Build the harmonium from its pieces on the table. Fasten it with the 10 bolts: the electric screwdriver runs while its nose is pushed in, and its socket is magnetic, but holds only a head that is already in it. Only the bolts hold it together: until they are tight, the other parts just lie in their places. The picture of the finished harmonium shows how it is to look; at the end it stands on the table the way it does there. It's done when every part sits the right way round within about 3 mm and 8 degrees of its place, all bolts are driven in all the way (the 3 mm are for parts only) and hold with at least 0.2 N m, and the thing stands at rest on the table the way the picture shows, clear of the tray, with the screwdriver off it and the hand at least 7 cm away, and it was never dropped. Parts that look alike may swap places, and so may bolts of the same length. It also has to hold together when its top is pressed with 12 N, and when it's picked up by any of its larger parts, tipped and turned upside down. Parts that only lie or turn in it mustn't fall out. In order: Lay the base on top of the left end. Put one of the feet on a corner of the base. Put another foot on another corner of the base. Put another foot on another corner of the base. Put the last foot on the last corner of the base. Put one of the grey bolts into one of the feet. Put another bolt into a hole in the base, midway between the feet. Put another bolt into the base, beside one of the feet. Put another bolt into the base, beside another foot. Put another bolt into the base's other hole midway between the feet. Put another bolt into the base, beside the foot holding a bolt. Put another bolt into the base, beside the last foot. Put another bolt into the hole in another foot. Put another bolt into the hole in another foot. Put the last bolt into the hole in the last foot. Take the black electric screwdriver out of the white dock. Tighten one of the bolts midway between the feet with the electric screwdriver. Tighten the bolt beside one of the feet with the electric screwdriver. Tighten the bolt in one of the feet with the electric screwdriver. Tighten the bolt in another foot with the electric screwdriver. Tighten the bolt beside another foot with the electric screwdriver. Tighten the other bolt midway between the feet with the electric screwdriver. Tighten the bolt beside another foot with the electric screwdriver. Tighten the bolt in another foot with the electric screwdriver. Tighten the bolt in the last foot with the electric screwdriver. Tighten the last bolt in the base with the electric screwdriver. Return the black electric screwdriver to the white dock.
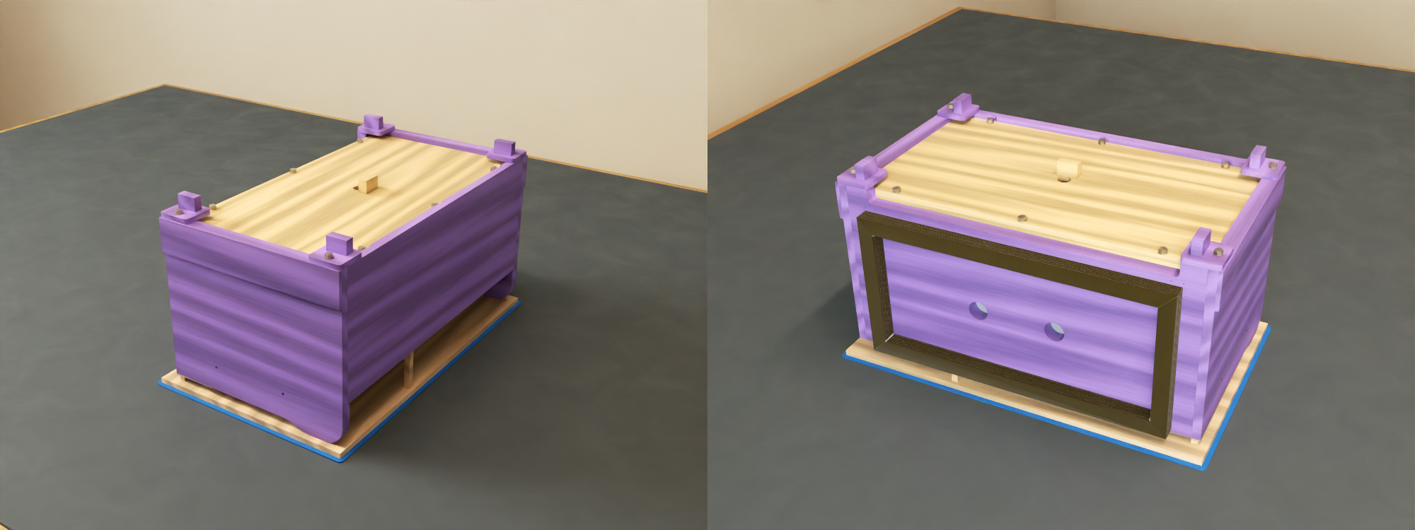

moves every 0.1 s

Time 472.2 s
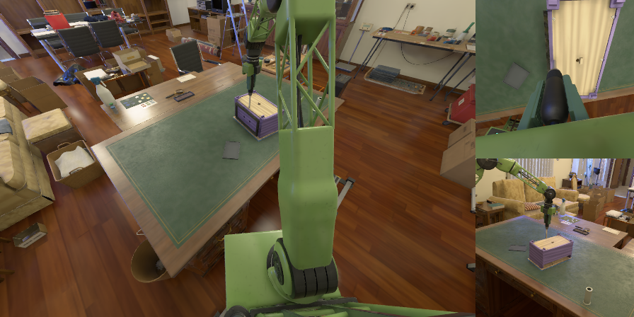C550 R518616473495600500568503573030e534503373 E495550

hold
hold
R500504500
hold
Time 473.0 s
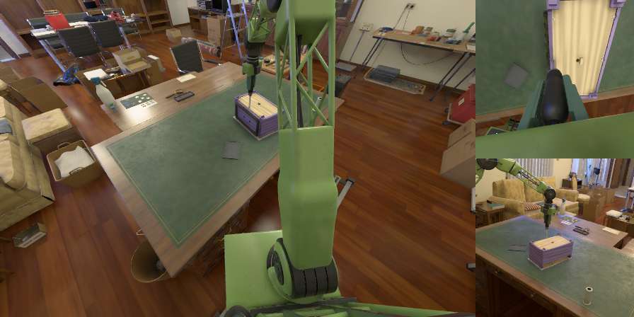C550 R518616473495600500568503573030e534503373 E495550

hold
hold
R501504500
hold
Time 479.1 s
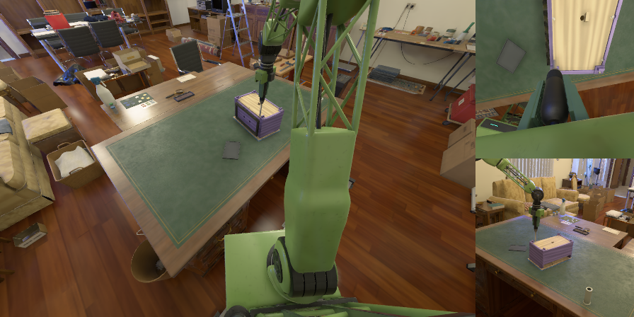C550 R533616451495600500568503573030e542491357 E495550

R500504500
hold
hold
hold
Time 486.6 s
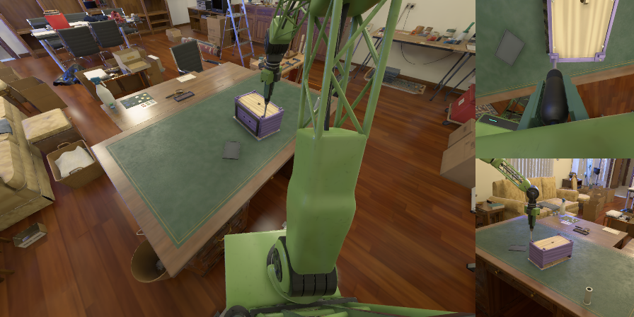C550 R539612443496600501568503573030e545486349 E495550

R500502499
R500500499
R499499500
R499500500
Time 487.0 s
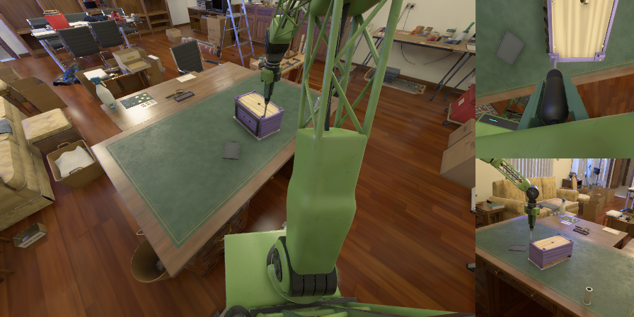C550 R539612443496600501568503573030e545486349 E495550

R500500501
R501501501
R500501501
R498501500
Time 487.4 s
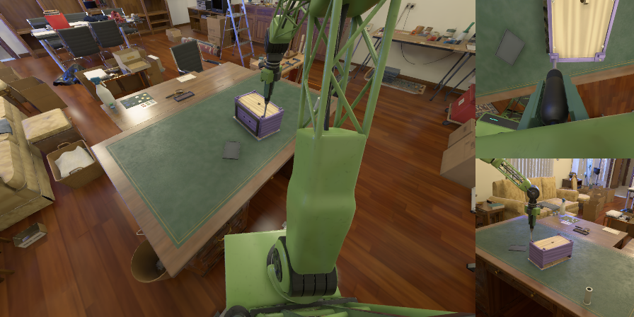C550 R539612443495600500568503573030e545486350 E495550

hold
R498501498
hold
R500500498
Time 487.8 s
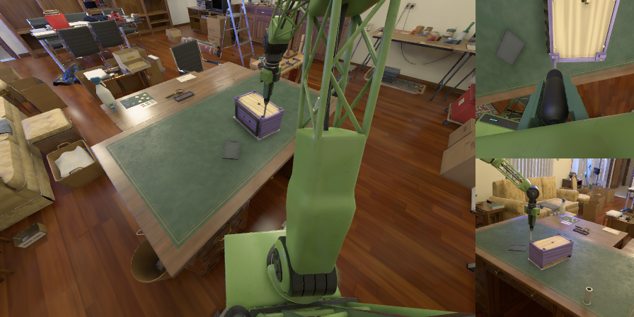C550 R538612443496600500568502573030e544486349 E495550

R502500498
R503500499
hold
R501500502
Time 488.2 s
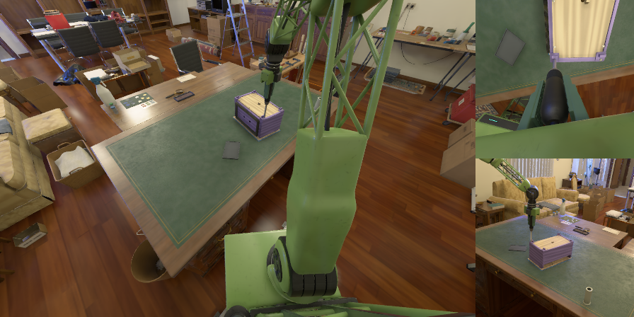C550 R539613442495600501568503573030e545486349 E495550

R501500502
R500500502
R499499501
R498499500
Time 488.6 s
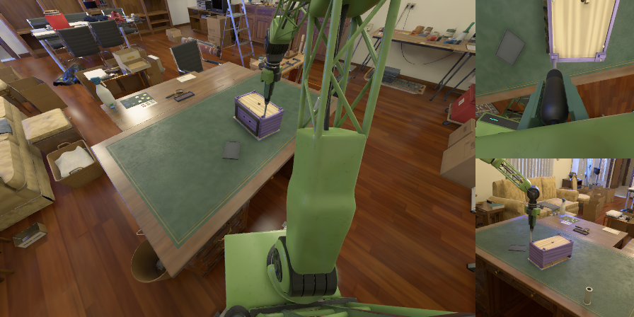C550 R539613443495600500568504573030e545486350 E495550

hold
R499500499
R500500498
hold
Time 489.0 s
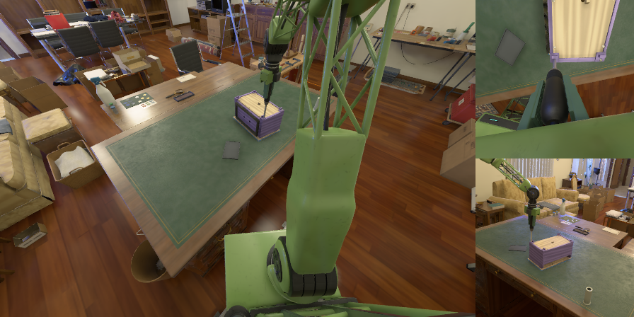C550 R539613443496600500568503573030e544486349 E495550

R501500499
R501501501
R501502501
R500504500
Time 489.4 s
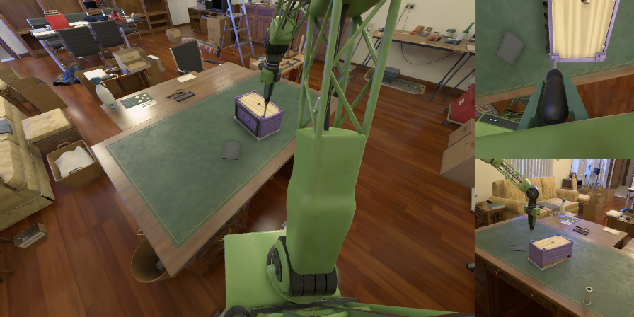C550 R539613443495600500568503573030e545486350 E495550

R500505499
R500505499
hold
hold
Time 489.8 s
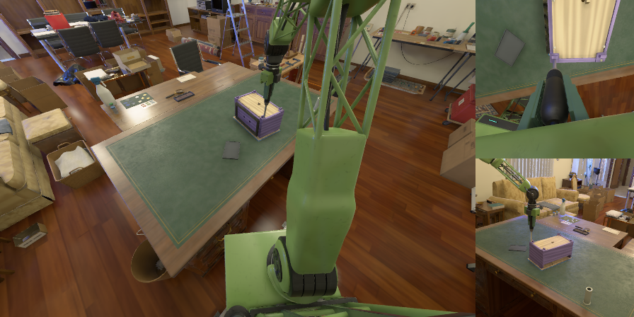C550 R539614443495600501568503573030e545486350 E495550

hold
R500502500
R500500500
R500500500
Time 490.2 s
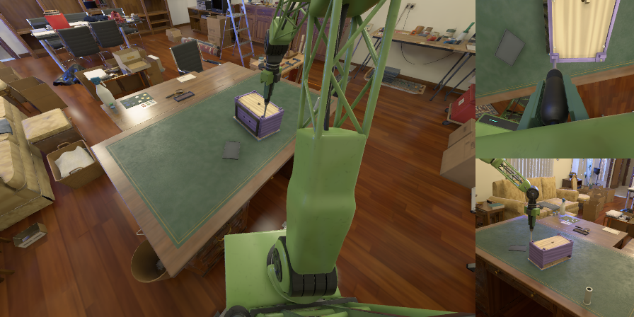C550 R539613443495600500568503573030e545486350 E495550

hold
R500501500
hold
hold
hold
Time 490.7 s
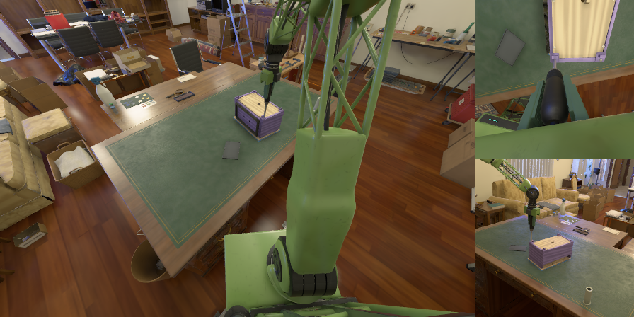C550 R539613443495600500568503573030e545486350 E495550

hold
hold
hold
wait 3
R501503499
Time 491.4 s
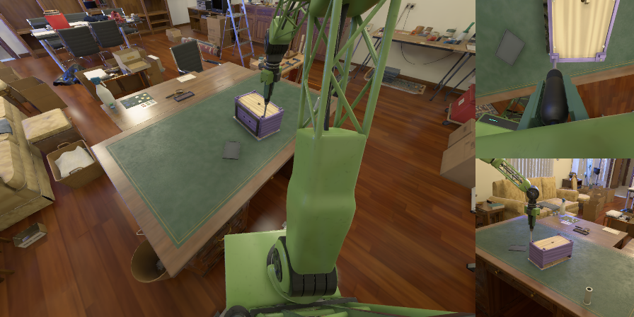C550 R539613443495600500568503573030e545486350 E495550

R501504499
R501505500
R500505500
hold
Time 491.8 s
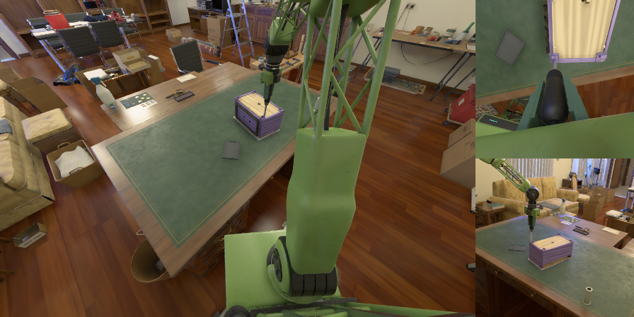C550 R539614443495600500568503573030e545486350 E495550

R500504500
hold
hold
hold
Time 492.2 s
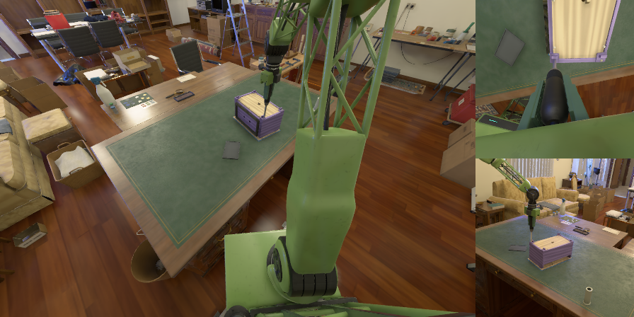C550 R539614443495600500568503573030e545486350 E495550

hold
R500504500
hold
hold
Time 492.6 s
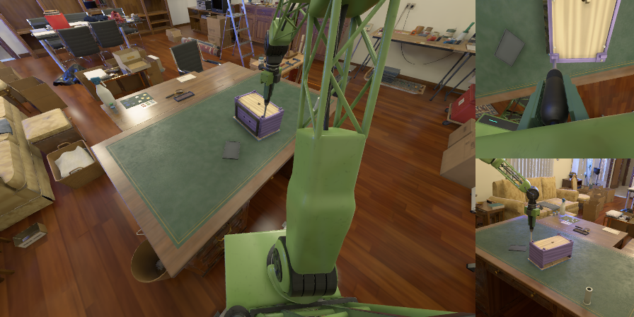C550 R539614443495600500568503573030e545486350 E495550

R501504500
hold
hold
R500504500
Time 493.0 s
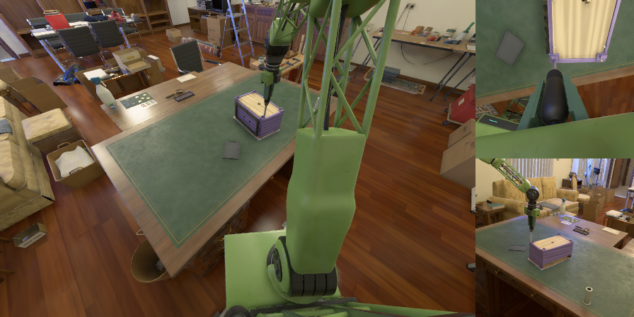C550 R539614443495600500568503573030e545486350 E495550

hold
hold
hold
R501504500
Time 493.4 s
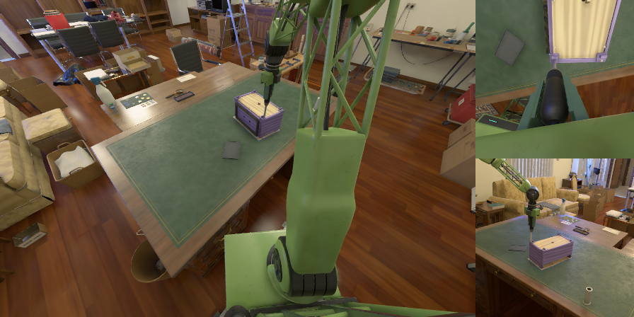C550 R539614443495600500568503573030e545486350 E495550

hold
R500504500
hold
hold
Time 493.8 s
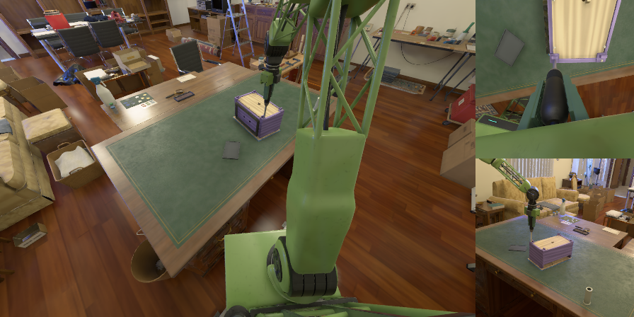C550 R539614443495600500568503573030e545486350 E495550

hold
R500504500
R500505500
hold
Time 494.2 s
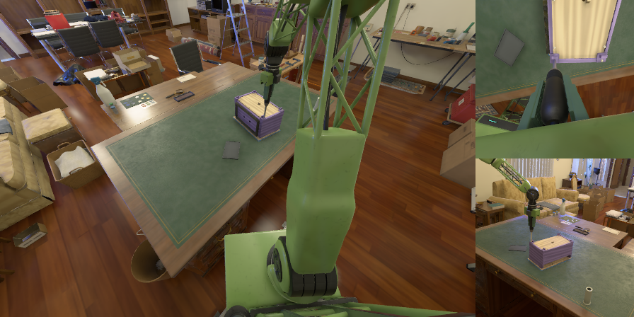C550 R539615443495600500568503573030e545487351 E495550

R501505500
hold
R500505500
hold
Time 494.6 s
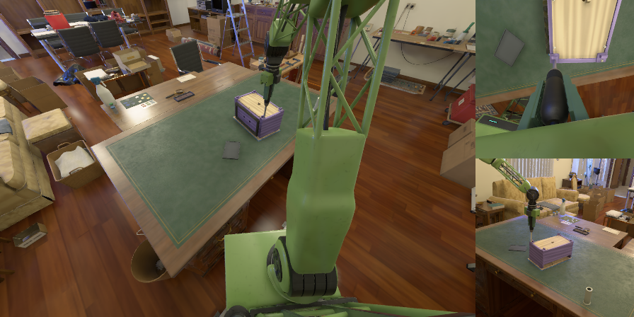C550 R539615443495600500568503573030e545487351 E495550

hold
hold
hold
hold
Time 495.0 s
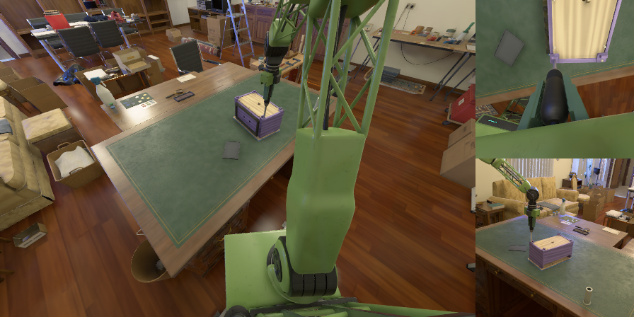C550 R539615443495600500568503573030e545487351 E495550

hold
hold
hold
hold
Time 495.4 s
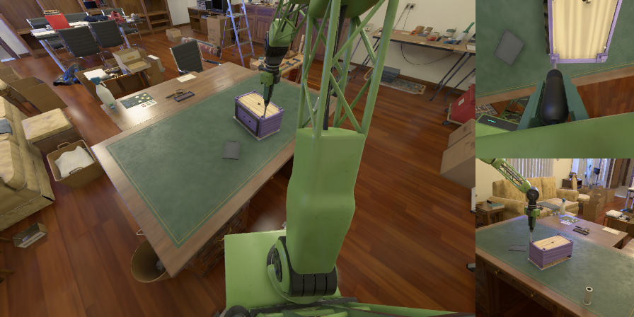C550 R539615443495600500568503573030e545487351 E495550

hold
hold
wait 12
R501500499
R501494499
